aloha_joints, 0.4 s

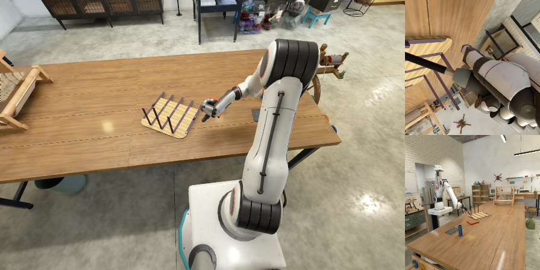R joints 17 40 102 20 116 60, 578 119 200, 39 92 3, -81 36 -47, 0, tips 92 136 112, 31 50 91, 8 53 78, -17 55 72, -41 64 74. Torso joints 497. Base. Camera 11 148 789, 53 -6 -85, -12 -99 0
[0.303, 0.691, 1.780, 0.352, 2.033, 1.055, 0.00, 0.092, 0.136, 0.112, 0.031, 0.050, 0.091, 0.008, 0.053, 0.078, -0.017, 0.055, 0.072, -0.041, 0.064, 0.074, 0.497, 0.000, 0.000, 0.000]

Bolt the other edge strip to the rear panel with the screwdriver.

[0.337, 0.614, 1.789, 0.328, 1.865, 0.962, 0.00, 0.092, 0.136, 0.112, 0.031, 0.051, 0.088, 0.007, 0.055, 0.078, -0.017, 0.057, 0.071, -0.041, 0.064, 0.074, 0.497, 0.000, 0.000, 0.000]
